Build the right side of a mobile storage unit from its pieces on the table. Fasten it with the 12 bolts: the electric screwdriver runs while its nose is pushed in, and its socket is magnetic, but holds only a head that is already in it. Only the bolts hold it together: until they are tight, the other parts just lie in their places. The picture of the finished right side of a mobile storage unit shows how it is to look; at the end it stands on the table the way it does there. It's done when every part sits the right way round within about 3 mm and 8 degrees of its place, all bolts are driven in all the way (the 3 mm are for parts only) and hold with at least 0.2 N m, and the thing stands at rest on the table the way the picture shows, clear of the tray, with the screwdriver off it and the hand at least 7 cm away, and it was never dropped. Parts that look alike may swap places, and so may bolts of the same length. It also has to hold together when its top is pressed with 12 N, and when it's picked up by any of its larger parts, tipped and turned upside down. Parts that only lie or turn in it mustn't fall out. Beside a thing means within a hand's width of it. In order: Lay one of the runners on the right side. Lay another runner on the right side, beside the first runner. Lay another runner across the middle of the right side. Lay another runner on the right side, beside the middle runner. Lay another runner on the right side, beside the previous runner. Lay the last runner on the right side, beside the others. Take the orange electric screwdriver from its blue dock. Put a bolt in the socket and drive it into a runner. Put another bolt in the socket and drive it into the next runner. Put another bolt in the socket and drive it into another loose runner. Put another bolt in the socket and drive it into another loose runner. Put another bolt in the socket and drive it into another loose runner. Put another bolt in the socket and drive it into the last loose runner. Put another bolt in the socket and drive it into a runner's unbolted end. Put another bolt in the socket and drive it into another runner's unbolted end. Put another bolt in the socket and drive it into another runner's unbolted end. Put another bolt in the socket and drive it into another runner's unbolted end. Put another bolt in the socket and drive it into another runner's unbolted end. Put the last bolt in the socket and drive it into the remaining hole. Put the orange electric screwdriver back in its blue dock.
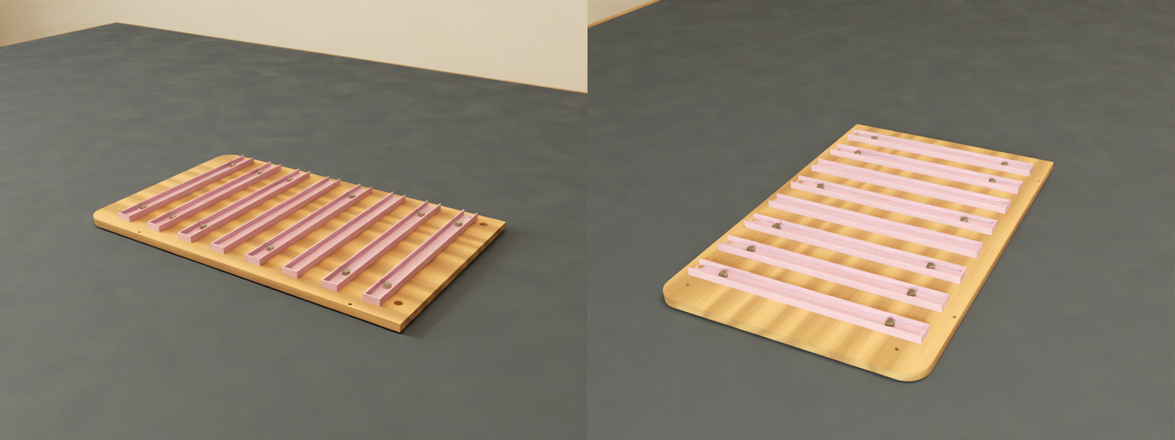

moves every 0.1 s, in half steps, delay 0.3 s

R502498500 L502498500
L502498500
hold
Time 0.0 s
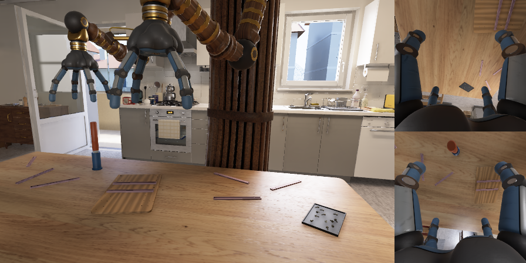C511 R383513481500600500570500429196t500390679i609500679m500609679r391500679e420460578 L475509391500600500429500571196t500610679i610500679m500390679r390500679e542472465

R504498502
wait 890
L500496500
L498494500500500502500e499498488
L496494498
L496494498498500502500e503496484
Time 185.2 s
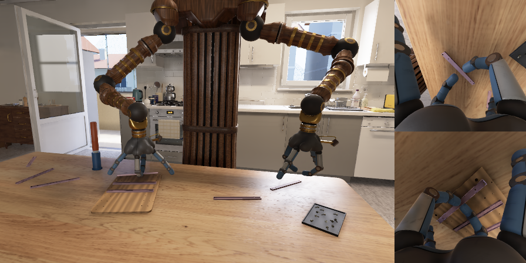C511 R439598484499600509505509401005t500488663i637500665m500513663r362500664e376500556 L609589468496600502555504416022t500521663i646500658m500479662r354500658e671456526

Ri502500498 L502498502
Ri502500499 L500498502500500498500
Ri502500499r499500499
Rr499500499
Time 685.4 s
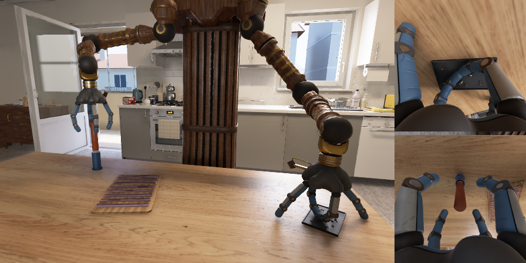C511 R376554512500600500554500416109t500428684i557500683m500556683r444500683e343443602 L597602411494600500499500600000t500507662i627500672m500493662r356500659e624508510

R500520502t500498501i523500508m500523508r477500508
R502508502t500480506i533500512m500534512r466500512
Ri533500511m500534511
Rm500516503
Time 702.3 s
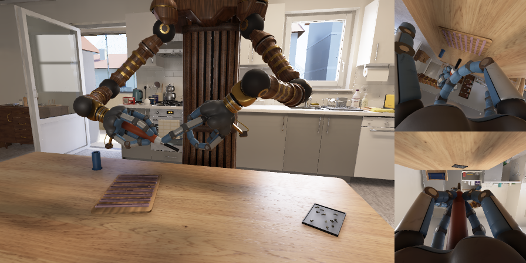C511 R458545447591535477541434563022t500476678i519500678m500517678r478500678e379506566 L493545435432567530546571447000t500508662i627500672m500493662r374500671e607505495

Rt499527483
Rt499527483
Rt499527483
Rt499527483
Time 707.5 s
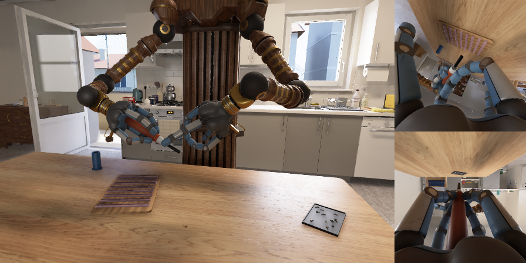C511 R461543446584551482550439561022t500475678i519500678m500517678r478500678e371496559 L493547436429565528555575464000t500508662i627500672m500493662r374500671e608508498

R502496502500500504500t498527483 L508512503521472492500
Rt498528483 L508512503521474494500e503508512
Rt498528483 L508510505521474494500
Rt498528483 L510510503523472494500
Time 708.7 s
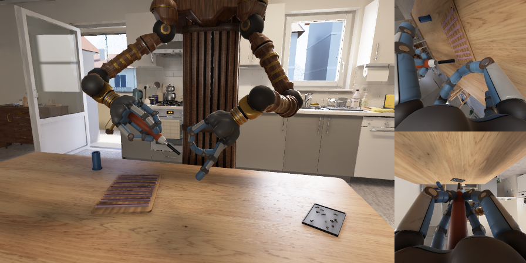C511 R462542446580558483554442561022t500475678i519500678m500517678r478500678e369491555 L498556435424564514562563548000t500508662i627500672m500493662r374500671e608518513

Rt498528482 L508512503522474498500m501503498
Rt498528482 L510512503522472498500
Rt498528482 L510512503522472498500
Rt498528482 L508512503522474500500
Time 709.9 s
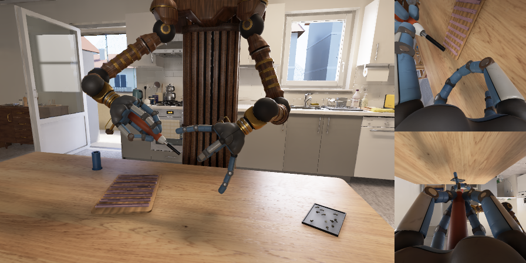C511 R462542446580558483554442561022t500475678i519500678m500517678r478500678e369491555 L503565436422563500517521596000t500508662i627500672m500493662r374500671e601527531

Rt498528482 L467502509504494500500
Rt498528482 L461498511
Rt498528482 L469498509500500500500
Rt498528482 L481498506
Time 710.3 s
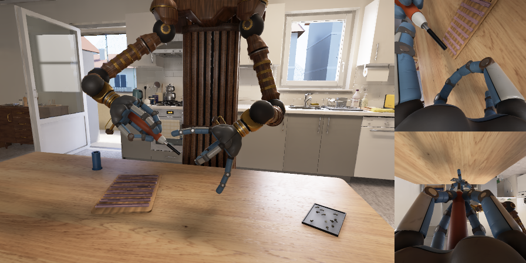C511 R462542446580558483554442561022t500475678i519500678m500517678r478500678e369491555 L496566437422563498507512599000t500508662i627500672m500493662r374500671e597529533

Rt498528482
Rt498528482
Rt498528482
Rt498528482
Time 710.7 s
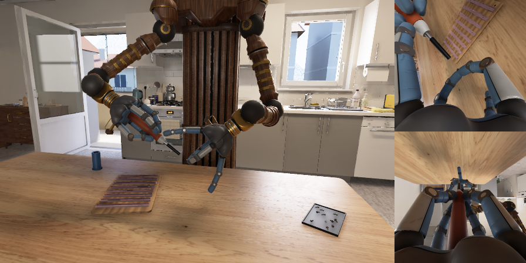C511 R462542446580558483554442561022t500475678i519500678m500517678r478500678e369491555 L493566438422563498507512599000t500508662i627500672m500493662r374500671e595530532

Rt498528482
Rt498528482
Rt498528482
Rt498528482
Rt498528482
Rt498528482
Rt498528482
Rt498528482
Rt498528482
Rt498528482
Rt498528482
Rt498528482
Rt498528482
Rt498528482
Rt498528482
Rt498528482
Rt498528482
Rt498528482
Rt498528482
Rt498528482
Rt498528482
Rt498528482
Rt498528482
Rt498528482
Rt498528482
Rt498528482
Rt498528482
Rt498528482
Rt498528482
Rt498528482
Rt498528482
Rt498528482
Rt498528482
Rt498528482
Rt498528482
Rt498528482
Rt498528482
Rt498528482
Rt498528482
Rt498528482
Rt498528482
Rt498528482
Rt497528482
Rt497528482
Rt497528482
Rt497528482m502460468
Rt497528482
Rt497528482 Lt500498499m500502499
Rt497528482 L498498504t500499499i502500499r498500499
Rt497528482 L492494505i504500498m500501499r496500498e507494487
Rt497528482 L485488509502502500500i506500496r494500497
Rt497528482 L481484510i506500496r493500496
Rt497528482 L479484510502502500500i506500496m501500500r494500496
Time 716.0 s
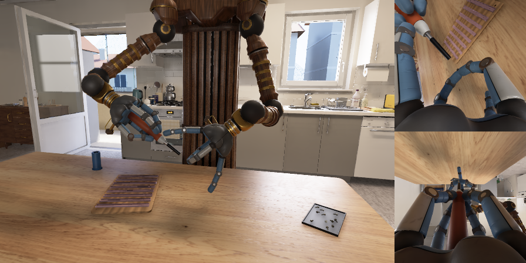C511 R462542446580558483554442561022t500475678i519500678m500517678r478500678e369491555 L492566438422563498507512599000t500508662i629500671m500493662r372500671e595529532

Rt497528482 L485488507i506500496r495500496
Rt497528482 L492490505t500499500i505500497r495500496
Rt497528482 L498492504i503500497r496500497
Rt497528482 L500496504i503500497r497500498
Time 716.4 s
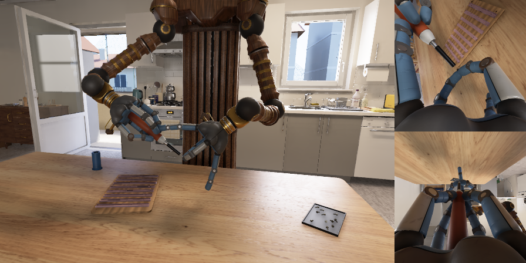C511 R462542446580558483554442561022t500475678i519500678m500517678r478500678e369491555 L488563439423563500508510599000t500508662i635500666m500492662r366500667e595528529

Rt497528482 L498498504i504500497m499500500r498500498
Rt497528482 L496496504r498500499
Rt497528482 L498496502
Rt497528482 L500496502t500500499
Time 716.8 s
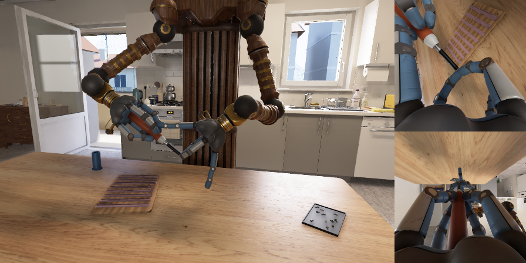C511 R462542446580558483554442561022t500475678i519500678m500517678r478500678e369491555 L486562440422563500508510599000t500507663i636500666m501492663r361500663e595528529

Rt497528482i459499468 L500496504i503500497m501501500r499500499
Rt497528482 Lr498500498
Rt497528482
Rt497528482
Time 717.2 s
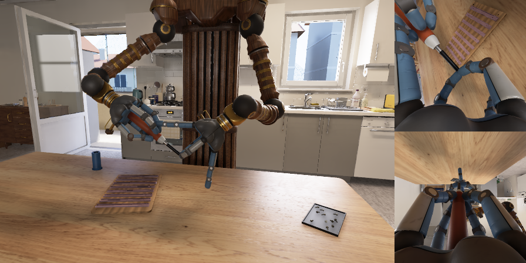C511 R462542446580558483555442561022t500475678i519500678m500517678r478500678e369491555 L486562440422563500508510599000t500507662i641500662m499492663r359500662e595528529

Rt497528482 L500500504
Rt497528482
Rt497528482
Rt497528482 L502500502
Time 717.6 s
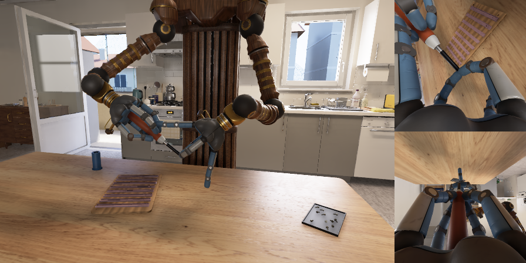C511 R462542446580558483555442561022t500475678i519500678m500517678r478500678e369491555 L486562440422563500508511599000t500508662i638500664m500492663r360500663e595528529

Rt497528482 L506504503
Rt497528482 L510506501
Rt497528482m501460468 L514508501
Rt497528482 L514506499
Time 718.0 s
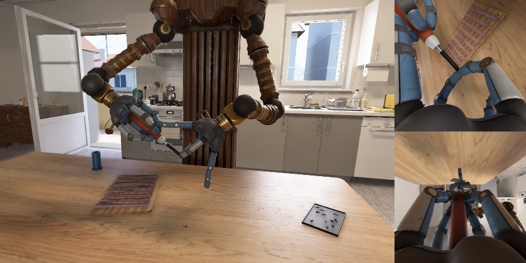C511 R462542446580558483555442561022t500475678i519500678m500517678r478500678e369491555 L486562440422563500508511599000t500508662i638500664m500492663r360500663e595529529

Rt497528482 L512508501t500500501
Rt497528482 L508504501
Rt497528482 L504500502
Rt497528482
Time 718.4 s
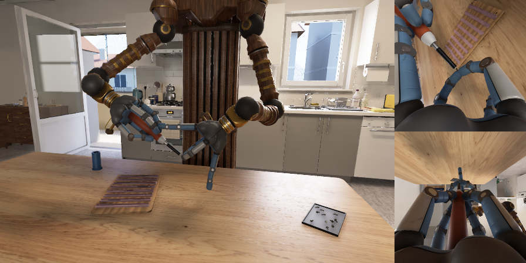C511 R462542446580558483555442561022t500475678i519500678m500517678r478500678e369491555 L488564439422563500508511599000t500508662i638500664m500492663r360500663e595529530

Rt497528482 Lt500499499
Rt497528482
Rt497528482
Rt497528482
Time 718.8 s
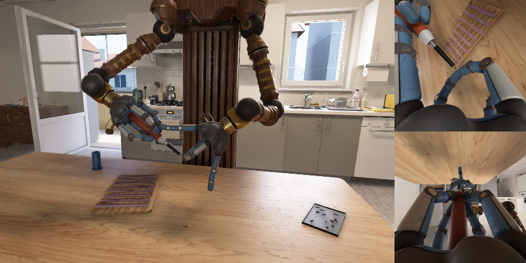C511 R462542446580558483554442561022t500475678i519500678m500517678r478500678e369491555 L489564439422563500508510599000t500507662i638500664m500492663r360500663e595529531

Rt497528482
Rt497528482
Rt497528482
Rt497528482
Rt497528482
Rt497528482
Rt497528482
Rt497528482
Rt497528482
Rt497528482
Rt497528482
Rt497528482r538496474
Rt497528482
Rt497528482
Rt497528482
Rt497528482
Rt497528482
Rt497528482
Rt497528482
Rt497528482
Rt497528482
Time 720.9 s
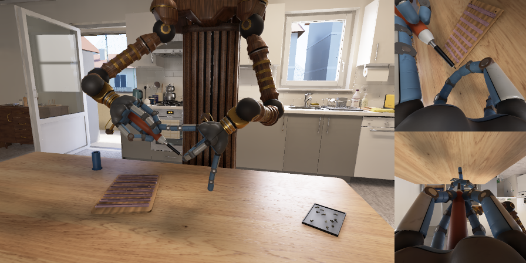C511 R462542446580558483554442561022t500475678i519500678m500517678r478500678e369491555 L489564439422563500508510599000t500507662i638500664m500492663r360500663e595529531

Rt497528482
Rt497528482
Rt497528482
Rt497528482
Rt497528482
Rt497528482
Rt497528482
Rt497528482
Rt497528482
Rt497528482
Rt497528482
Rt497528482
Rt497528482
Rt497528482
Rt497528482
Rt497528482
Rt497528482
Rt497528482
Rt497528482
Rt497528482
Rt497528482
Rt497528482
Rt497528482m502461469
Rt497528482
Rt497528482
Rt497528482
Rt497529482
Rt497529482r538495474
Rt497528482
Rt497528482
Rt497528482
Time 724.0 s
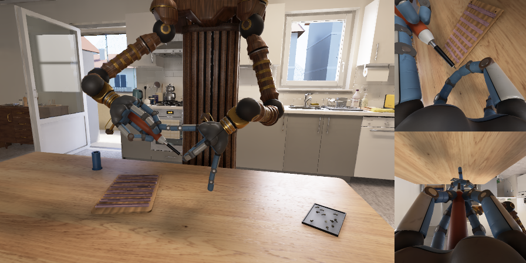C511 R462542446580558483554442561022t500475678i519500678m500517678r478500678e369491555 L489564439422563500508510599000t500507662i638500664m500492663r360500663e595529531

Rt497528482
Rt497528482 Li505500496r495500496
Rt497528482 Lt500502500m500499499
Rt497528482 Lt500504501i508500493m500496500
Rt497528482 Lt500505500i505500496m500495500r495500496
Rt497528482 Li503500497
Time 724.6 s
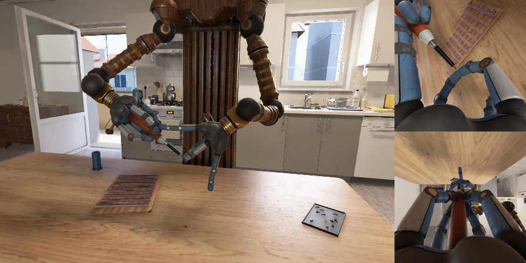C511 R462542446580558483554442561022t500475678i519500678m500517678r478499678e369491555 L489564439422563500508511599000t500507662i640500663m500492663r359500662e595529531

Rt497528482 Lr498500498
Rt497528482 Lr499500499
Rt497528481r538495473
Rt497528481
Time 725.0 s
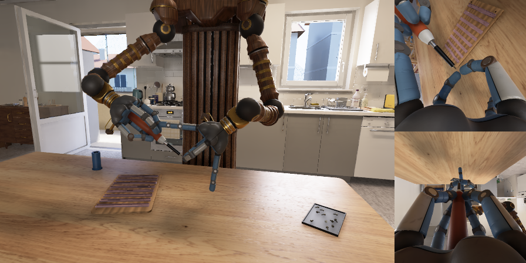C511 R462542446580558483554442561022t500475678i519500678m500517678r478499678e369491555 L489564439422563500508511599005t500512662i645500658m500488663r355500658e595529531

Rt497528481 Lt500500501
Rt497529482
Rt497529481
Rt497529482
Rt497529482
Rt497529482
R498494502t497529482i460499469 L506498501
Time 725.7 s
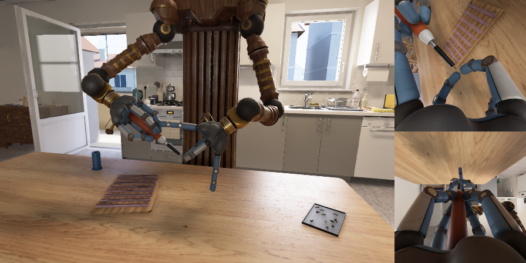C511 R462542446580558483554442561022t500475678i519500678m500517678r478499678e369491555 L489564439422563500508510599006t500513663i646500658m500487663r354500658e595529531

R492490503t497529482 L514498499
R482494498501498508500t497529482 L528498498502498498500
R471506487500496520500t497529482 L542498498504496498500
R462516477501494530500t497529482e483442446 L553502495508490497500e518496502
R458520470503494536500t497529482 L557506491517484491500
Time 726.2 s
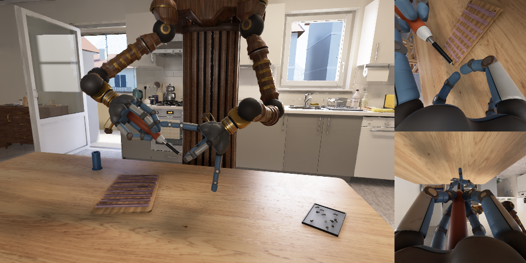C511 R460542446579560484555443561023t500475678i519500678m500517678r478499678e368489554 L492564439423564500508510599006t500513663i646500658m500487663r354500658e596529531

R457520468501492538500t497529482 L557510489523478488500
R454520470501492536500t497529482 L553512493523476488500
R454518470503494536500t497529482e504440434 L553510493523476488500
R454518470503492538500t497529482 L551510492523478488500
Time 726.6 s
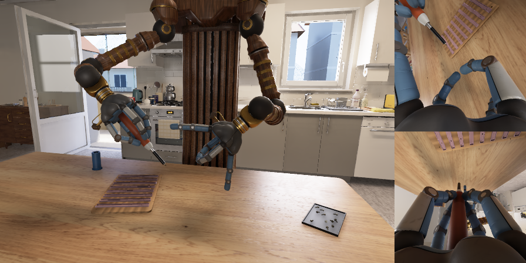C511 R450547439562578488565458563023t500475678i519500678m500517678r478499678e365477542 L504566437426568498496498600006t500513663i646500658m500487663r354500658e599529533

R457520468503492538500t497529482 L551512492523478488500
R456524470503492536500t497529482 L553512493521476488500
R454524470503492536500t497529482e532456435 L553512491521474488500
R456522472505492537500t497529482 L551512492521474490500
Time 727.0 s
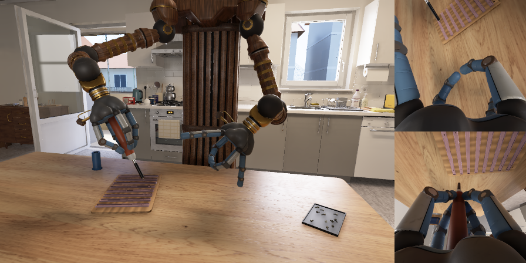C511 R439553432539592494570475567023t500475678i519500678m500517678r478499678e367465529 L515569435433574498477481595006t500513663i646500658m500487663r354500658e600529533

R460520472505492537500t497529482 L551512492519474488500e517492487
R464524477505492535500t497529482 L551510492519474488500
R472522481504492526500t497529482 L553508493519474490500
R487518493501496514500t497529482 L551510492519474490500
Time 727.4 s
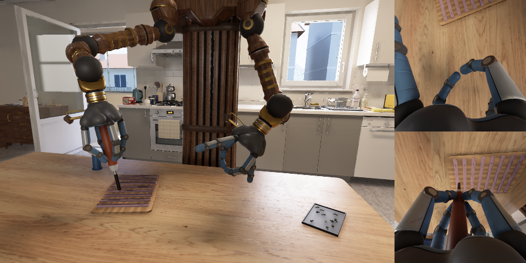C511 R428559425513599499570491571022t500475678i519500678m500517678r478499678e375457515 L527572433440580498456469584006t500513663i646500658m500487663r354500658e602528533

R496514502t497529482 L551512492517472487500
Rt497529482 L553512493515472487500
R500498504t497529482 L553514493515472487500e515490485
Rt496529482 L553514491515472487500
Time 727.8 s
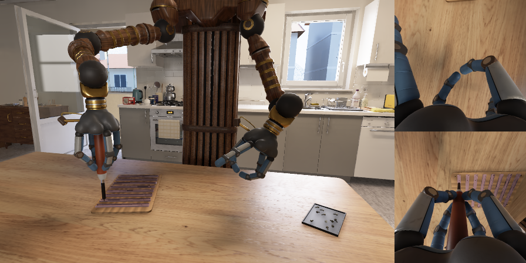C511 R423564422501600501568499573022t500475678i519500678m500517678r478499678e380456510 L539575430447585498437462568006t500513663i646500658m500487663r354500658e604527532

Rt496529482 L553514491515472487500
Rt496529482 L551512492515470489500
Rt496529482 L549510492513470489500
Rt496529482m501461470 L551510492513470489500e513490487
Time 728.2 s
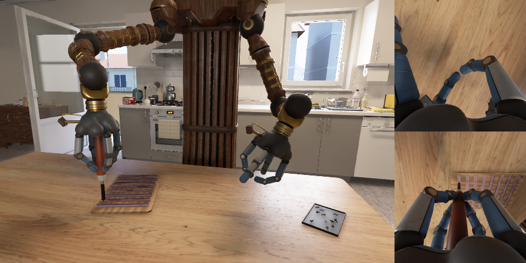C511 R423565423501600501568499573022t500475678i519500678m500517678r478499678e380456510 L551579428455589498421461547006t500513663i646500658m500487663r354500658e606526531

Rt496529482 L551512492511470487500
Rt496529482 L551512490511470487500
Rt496529482 L549510490511470489500
Rt496529482 L551510490509468487500
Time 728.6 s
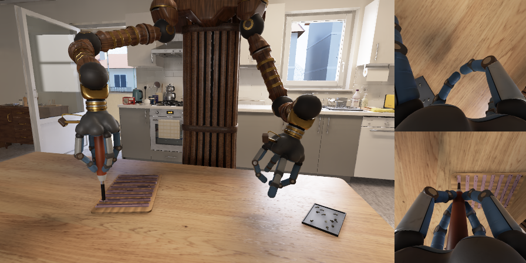C511 R423565423501600501568499573022t500475678i519500678m500517678r478499678e380456510 L564582425465593498408466520006t500513663i646500658m500487663r354500658e608525530

Rt496529482 L551512492509468487500e511492487
Rt496529482 L549512490509468489500
Rt496529482 L549512490507468489500
Rt496529482 L551512492507470489500
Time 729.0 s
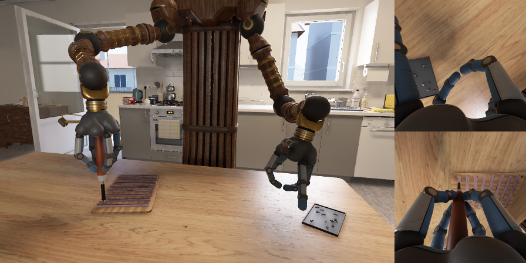C511 R423565423501600501568499573022t500475678i519500678m500517678r478499678e380456510 L576585423473596498404473493006t500513663i646500658m500487663r354500658e609524528

Rt496529482 L553510493505468486500
Rt496529482 L551508492505468486500e509490487
Rt496529482r539495473 L549510492505468488500
Rt496529482 L551510492503468488500
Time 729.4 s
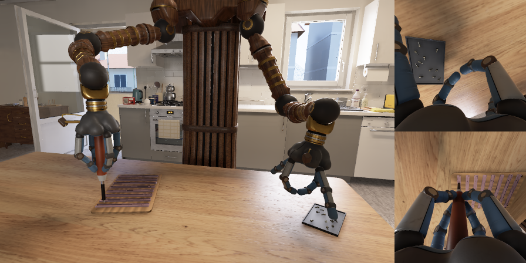C511 R423565423501600501568499573022t500475678i519500678m500517678r478499678e380456510 L586588421481598498406481471006t500513663i646500658m500487663r354500658e610523526

Rt496529482 L549512494503468488500
Rt496529482 L551512494503468488500
Rt496529482 L551510492503468488500e510488483
Rt496529482 L549510494503470488500
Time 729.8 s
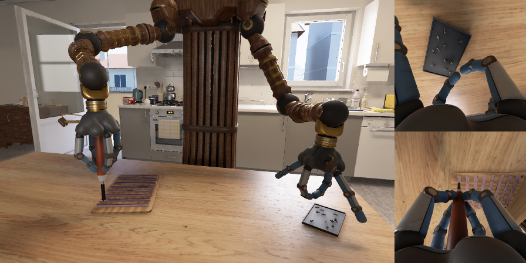C511 R423565423501600501568499573022t500475678i519500678m500517678r478499678e380456510 L598591419490599499415491448006t500513663i646500658m500487663r354500658e611522525

Rt496529482 L541508496501476490500
Rt496529482 L524504496501484492500
Rt496529481 L512502499501490494500
Rt496529481
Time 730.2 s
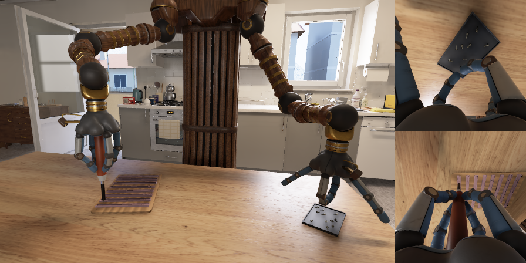C511 R423565422501600501568499573022t500475678i519500678m500517678r478499678e380456510 L610594417498600500430499429006t500513663i646500658m500487663r354500658e612520522

Rt496529481 L500498502
Rt496529482
Rt496529482
Rt496529482
Rt496529481m501462470
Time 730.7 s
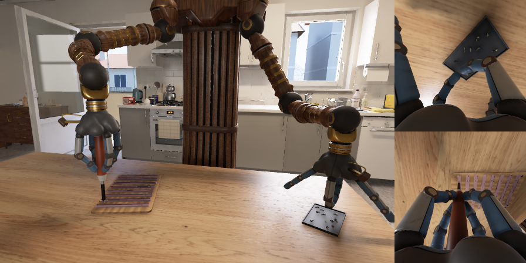C511 R423565423501600501568499573022t500475678i519500678m500517678r478499678e380456510 L610594416500600500432500427006t500513663i646500658m500487663r354500658e612520521

Rt496529481
Rt496529481
Rt496529481
Rt496529481
Rt496529481
Rt496529481
Rt496529481
Rt496529481
Rt496529481
Rt496529481
Rt496529481
Rt496529481
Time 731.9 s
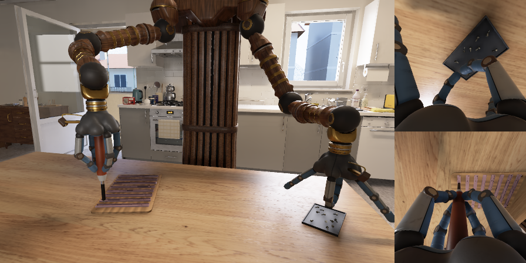C511 R423565423501600501568499573022t500475678i519500678m500517678r478499678e380456510 L610594416500600500432500427006t500513663i646500658m500487663r354500658e612520521

Rt496529481
Rt496529481i460498469
Rt496529481
Rt496529481
Rt496529482
Rt496529482r539495472
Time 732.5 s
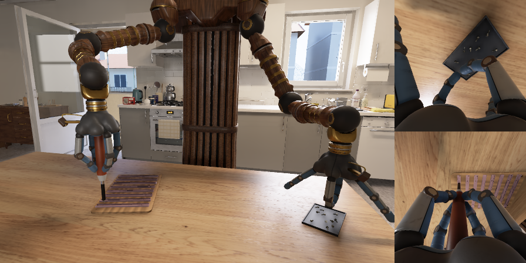C511 R423565423501600501568499573022t500475678i519500678m500517678r478499678e380456510 L610594416500600500432500427006t500513663i646500658m500487663r354500658e612520521

Rt496529482
Rt496529482
Rt496529482
Rt496529482
Rt496529482
Rt496529482
Rt496529482
Rt496529482
Rt496529482
Rt496529482m501462471
Rt496529482
Rt496529482
Rt496529482
Rt496529482
Rt496529482
Rt496529482
Rt496529482
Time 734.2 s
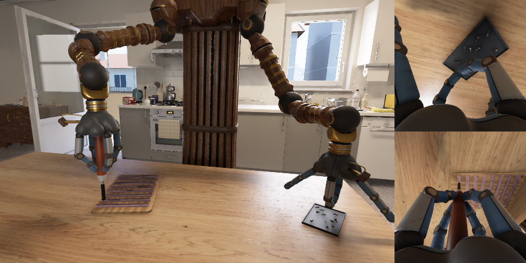C511 R423565423501600501568499573022t500475678i519500678m500517678r478499678e380456510 L610594416500600500432500427006t500513663i646500658m500487663r354500658e612520521

Rt496529482
Rt496529482
Rt496529482
Rt496529482
Rt496529482
Rt496529482
Rt496529482
Rt496529482
Rt496529482
Rt496529482
Rt496529482
Rt496529482
Rt496529482
Rt496529482
Rt496529482
Rt496529482
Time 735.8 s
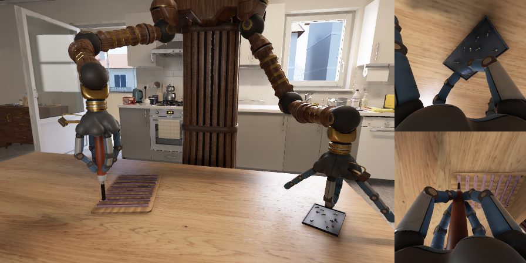C511 R423565423501600501568499573022t500475678i519500678m500517678r478499678e380456510 L610594416500600500432500427006t500513663i646500658m500487663r354500658e612520521

Rt496529482
Rt496529482
Rt496529482
Rt496529482i461498470
Rt496529482
Rt496529481
Rt496529481
Rt496529481
Rt496529482
Rt496529482
Rt496529482
Rt496529481
Rt496529481
Rt496529482
Rt496529482
Rt496529482
Rt496529482
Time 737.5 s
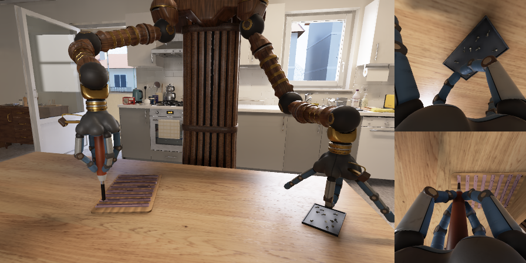C511 R423565423501600501568499573022t500475678i519500678m500517678r478499678e380456510 L610594416500600500432500427006t500513663i646500658m500487663r354500658e612520521

Rt496529482
Rt496529482
Rt496529482
Rt496529482
Rt496529482
Rt496529482
Rt496529482
Rt496529482
Rt496529482m501463472
Rt496529482
R500502502t496529482 L504506498496502498500
R498506504t496529482 L507516495494502495500
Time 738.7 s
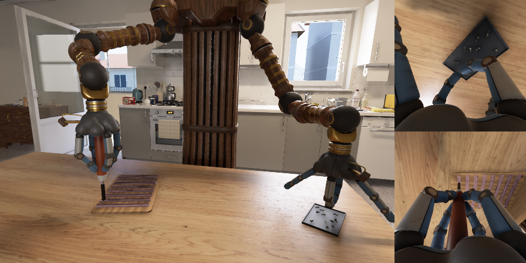C511 R423565423501600501568499573022t500475678i519500678m500517678r478499678e380456510 L610594416500600500432500427006t500513663i646500658m500487663r354500658e612520521

R496510504t496529482 L507524495493502493500
R496510502t496529482 L507530493493504493500
R498508502t496529482 L506528497494504495500e502498496
Rt496529482 L502516500
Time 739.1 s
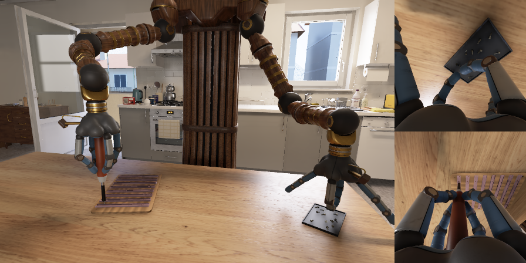C511 R423567423501600501568499573022t500475678i519500678m500517678r478499678e380458510 L612599415504600496431500428006t500513663i646500658m500487663r354500658e611520522

R500498502t496529482 L502506502
Rt496529482
Rt496529482
Rt496529482 Lt500499501m500501501
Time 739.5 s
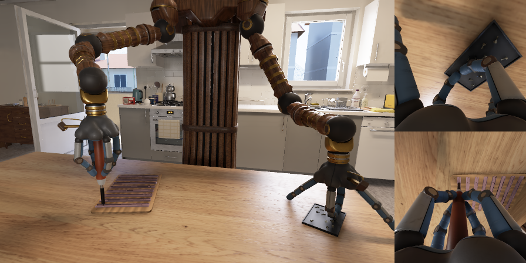C511 R423568422501600501568499573022t500475678i519500678m500517678r478499678e381458510 L613602414505600495430500429005t500512662i646500658m500488662r353500657e612520522

Rt496529482 Lt500495500m500504500
Rt496529482
R500498502t496529482 Lt500496500m500504500
Rt496529482 L498502504t500501500m500501500
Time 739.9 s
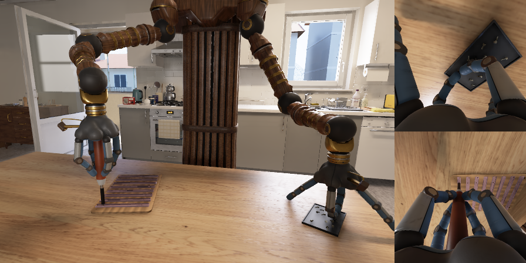C511 R423568422501600501568499573022t500475678i519500678m500517678r478499678e381459510 L613602414505600495430500429000t500509662i646500658m500490662r353500656e612520522

Rt496529482 Lt500499499i495500504m500504498r506500505
R502496500t496529482 Lt500498499i493500506r507500506
R502496502t496529482 Lt500498499i492500506
R502496504t496529482e505496494 Li492500506m499502498r507500506
